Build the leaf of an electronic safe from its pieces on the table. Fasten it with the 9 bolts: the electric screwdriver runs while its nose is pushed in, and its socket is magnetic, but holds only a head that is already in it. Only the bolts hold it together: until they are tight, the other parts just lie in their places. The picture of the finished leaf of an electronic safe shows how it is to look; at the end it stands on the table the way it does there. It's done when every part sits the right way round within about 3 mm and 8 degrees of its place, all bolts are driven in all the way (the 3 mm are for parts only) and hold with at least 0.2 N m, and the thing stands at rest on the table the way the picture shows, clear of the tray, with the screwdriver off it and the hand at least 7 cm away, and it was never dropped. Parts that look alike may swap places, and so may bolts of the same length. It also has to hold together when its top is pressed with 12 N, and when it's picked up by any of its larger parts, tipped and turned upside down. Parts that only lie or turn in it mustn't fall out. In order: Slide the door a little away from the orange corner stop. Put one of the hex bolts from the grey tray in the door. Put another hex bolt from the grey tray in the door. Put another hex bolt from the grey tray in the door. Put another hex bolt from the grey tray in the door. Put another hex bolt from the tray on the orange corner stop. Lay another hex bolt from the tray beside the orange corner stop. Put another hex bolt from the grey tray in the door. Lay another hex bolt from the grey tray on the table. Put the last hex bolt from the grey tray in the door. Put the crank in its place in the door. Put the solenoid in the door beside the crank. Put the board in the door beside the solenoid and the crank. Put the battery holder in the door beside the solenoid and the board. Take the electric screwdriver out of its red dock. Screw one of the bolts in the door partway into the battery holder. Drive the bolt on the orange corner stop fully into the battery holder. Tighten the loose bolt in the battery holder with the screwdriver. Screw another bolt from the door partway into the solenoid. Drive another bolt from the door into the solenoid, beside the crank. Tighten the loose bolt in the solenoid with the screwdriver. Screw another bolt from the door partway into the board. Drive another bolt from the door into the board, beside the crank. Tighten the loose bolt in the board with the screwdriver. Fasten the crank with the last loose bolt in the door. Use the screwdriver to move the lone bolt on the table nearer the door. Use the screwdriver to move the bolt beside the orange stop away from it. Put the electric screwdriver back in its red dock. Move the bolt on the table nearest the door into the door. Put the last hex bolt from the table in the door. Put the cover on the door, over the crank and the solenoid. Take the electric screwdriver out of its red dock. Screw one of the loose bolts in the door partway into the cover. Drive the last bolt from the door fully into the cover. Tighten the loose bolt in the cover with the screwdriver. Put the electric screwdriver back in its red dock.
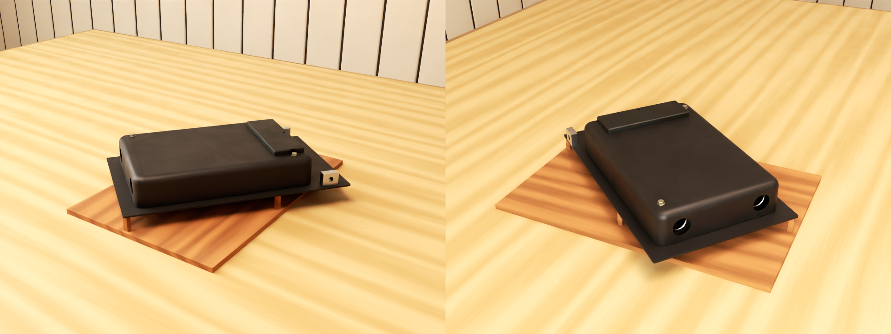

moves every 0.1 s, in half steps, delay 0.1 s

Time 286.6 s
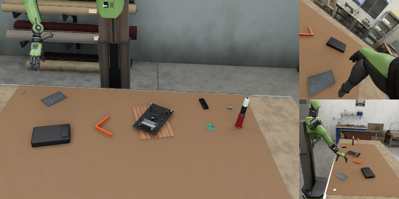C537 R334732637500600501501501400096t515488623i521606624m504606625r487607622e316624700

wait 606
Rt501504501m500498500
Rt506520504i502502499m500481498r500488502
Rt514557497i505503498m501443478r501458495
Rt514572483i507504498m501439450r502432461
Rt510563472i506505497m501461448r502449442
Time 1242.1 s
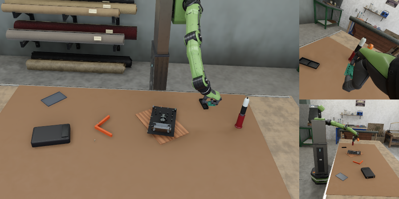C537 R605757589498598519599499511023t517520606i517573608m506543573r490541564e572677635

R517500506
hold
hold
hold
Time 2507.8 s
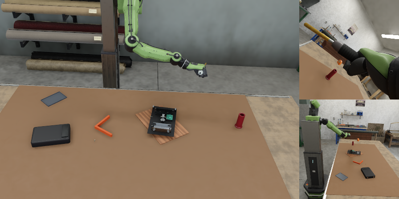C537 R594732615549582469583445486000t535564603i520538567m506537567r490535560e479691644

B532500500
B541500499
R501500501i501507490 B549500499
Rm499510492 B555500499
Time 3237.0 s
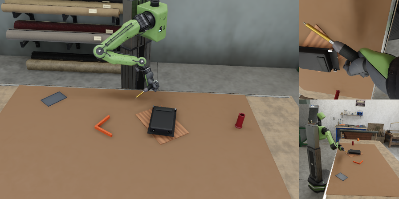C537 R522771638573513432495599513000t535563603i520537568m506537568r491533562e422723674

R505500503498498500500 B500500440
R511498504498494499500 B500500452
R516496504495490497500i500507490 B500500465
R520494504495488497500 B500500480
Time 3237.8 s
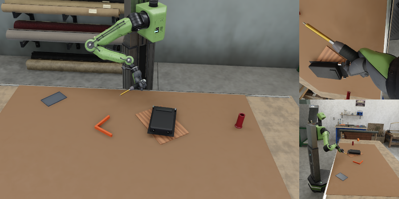C537 R502769638566506425501600508000t535563603i520537568m505537567r491533562e407724695

R503498501500496500500i501507490m500510491e497494492
R500498500
hold
hold
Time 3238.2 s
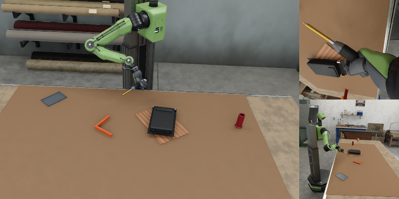C537 R504769638568504427502600508000t535563603i520537568m505537568r491533562e407723694

hold
hold
hold
E505500
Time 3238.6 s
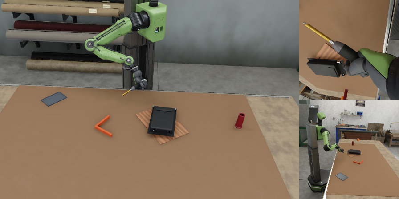C537 R504769638568504427502600508000t535563603i520537568m505537568r491533562e407723694

Rm501509491 E526497
E558493
E591488
E610486
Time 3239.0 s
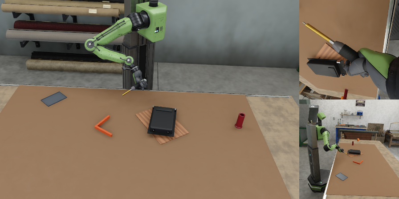C537 R504769638568504427502600508000t535563603i520537568m506537568r491533562e407723694

Ri501507490 E610486
Rm500509490 E588489
E554493
hold
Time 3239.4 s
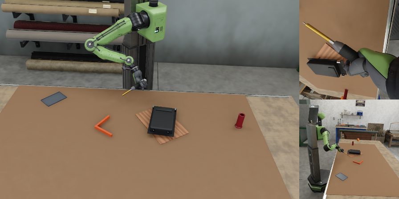C537 R504769638568504427502600508000t535563603i520537568m506537568r491533562e407723694

hold
Rm499509491
hold
hold
hold
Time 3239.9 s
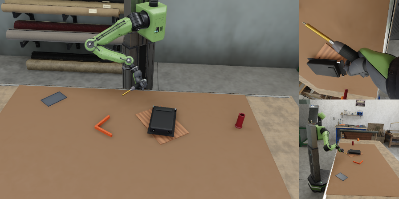C537 R504769638568504427502600508000t535563603i520537568m505537568r491533562e407723694

hold
hold
hold
hold
hold
Rm500509491
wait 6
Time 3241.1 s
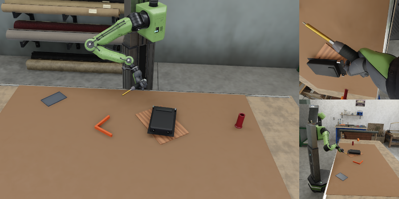C537 R504769638568504427502600508000t535563603i520537568m505537568r491533562e407723694

hold
Rm501509491
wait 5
Rm500509490
hold
Rm499509491
hold
hold
hold
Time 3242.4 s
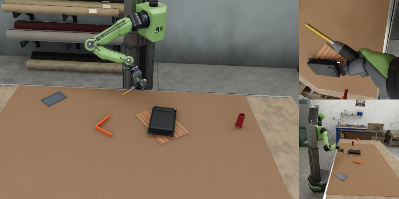C537 R504769638568504427502600508000t535563603i520537568m505537568r491533562e407723694

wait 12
Rm501509490
Ri501507489
R502496492501504498500
R508488471501512490500
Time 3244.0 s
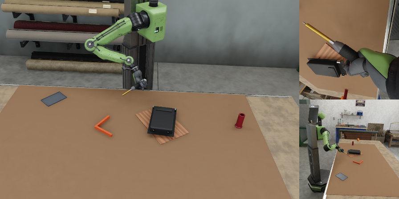C537 R504769638568504427502600508000t535563603i520537568m506537567r491533562e407723694

R511480451498522483500e522538504
R514474442500528479500
R516472442501528475500m499509491e536554512
R518470443501528473500
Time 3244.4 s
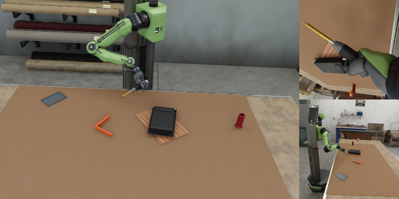C537 R505765629558497419514599506000t535563603i520537568m506537567r491533562e410730693

R517466445502526471500
R519470447504526472500
R521468448504524472500
R524468451504524470500
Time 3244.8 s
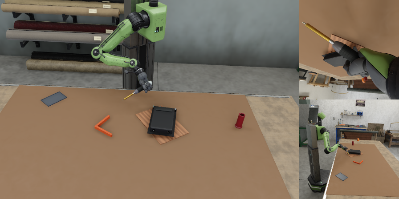C537 R508759617540487409535594502000t535563603i520537568m505537568r491533562e419740694

R525466455505522468500
R529464456505520468500
R530462458507520469500r499508492
R533460461507518467500i501507490
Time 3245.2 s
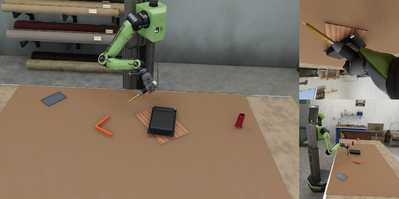C537 R513752607521483404556583497000t535563603i520537568m505537567r491533562e432750691

R534460466508516465500
R534460466508514465500m500510491
R534458468508512465500r499508493
R538456469508512465500
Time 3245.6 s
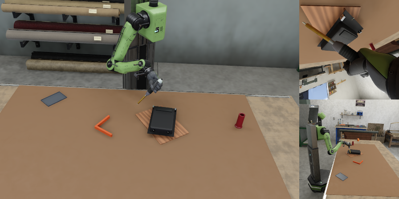C537 R520744599505484401574567493000t535563603i520537568m505537567r491533562e446757687

R539454471510510463500
R542452474510510463500
R546448475510508463500
R552444477510506463500
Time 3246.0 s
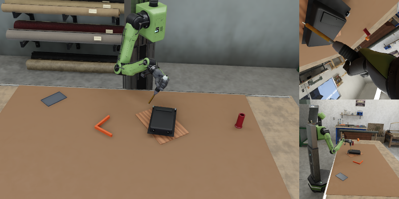C537 R527734592494490401588546490000t535563603i520537568m505537568r490533562e461760681

R555440480510504463500
R560444485510502463500
R559460489510498463500
R554498492508496469500
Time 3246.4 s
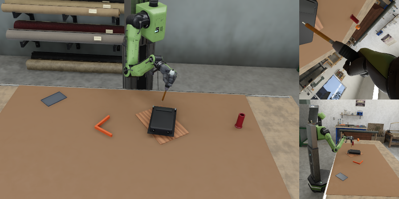C537 R540722586489501401598519489000t535563603i520537568m505537568r490533562e482759674

R541534495508496477500
R521556500505496489500
R507558506501496496500m501509491
R500554508
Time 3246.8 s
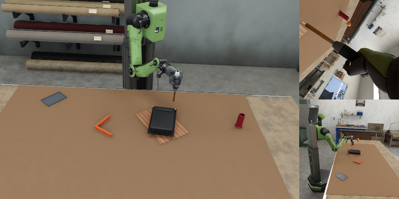C537 R546727585492506401600506492000t535563603i520537568m505537568r490533562e484760677

R500538506
R501518504502498499500
hold
hold
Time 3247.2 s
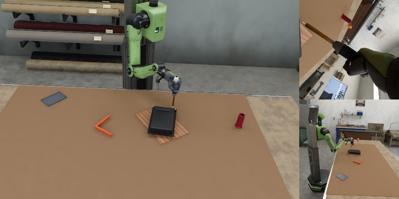C537 R546736586493506400600505494000t535563603i520537568m506537568r490533562e481762681

Rm500509491
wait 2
Rm499509491
hold
Rr500508493
hold
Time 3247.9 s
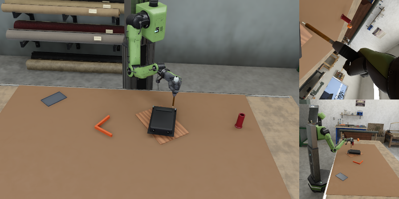C537 R546736586493506400600505494000t535563603i520537568m505537568r491533562e481763681

hold
Ri500507490
hold
hold
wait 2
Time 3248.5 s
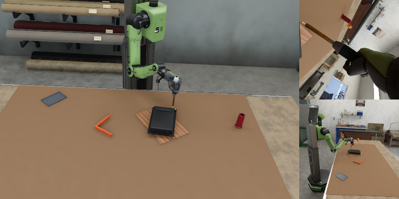C537 R546736586493506400600505494000t535563603i520537568m505537568r491533562e481763681

hold
hold
Ri501507490
Rm500509491
hold
Rr499508492
hold
hold
Rm501509491
Rr499508493
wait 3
Rm500509491
Ri501507490
hold
hold
Rm499509491
hold
hold
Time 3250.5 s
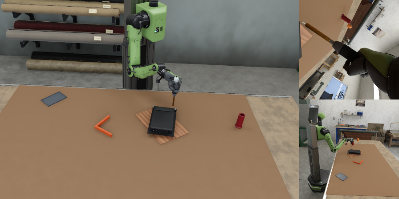C537 R546736586493506400600505494000t535563603i520537568m505537568r491533562e481763681

hold
hold
hold
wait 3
Rm500509491
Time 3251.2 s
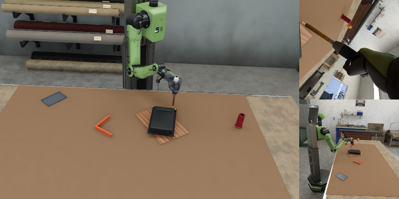C537 R546736586493506400600505494000t535563603i520537568m505537568r490533562e481763681

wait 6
Rm501509491
hold
hold
hold
hold
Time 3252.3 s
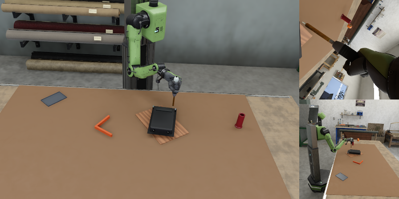C537 R546736586493506400600505494000t535563603i520537568m506537568r491533562e481763681

hold
hold
Rm499509491
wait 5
Rr500508493
hold
